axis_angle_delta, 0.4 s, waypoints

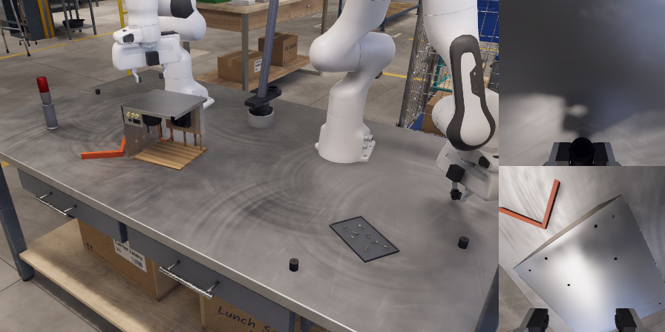R 409 -128 1023, 0 0 -100, -91 41 0, 60. L 140 740 783, 14 -11 -99, 61 80 0, 19. Camera 1266 853 1408, -71 -51 -48, -58 81 0

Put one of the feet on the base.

right position: 0.0 0.0 0.0; rotation: 0.00 -0.08 1.00 0.5
left position: 0.1 0.0 2.6; rotation: 0.06 -0.03 1.00 0.5; gripper: 0.0
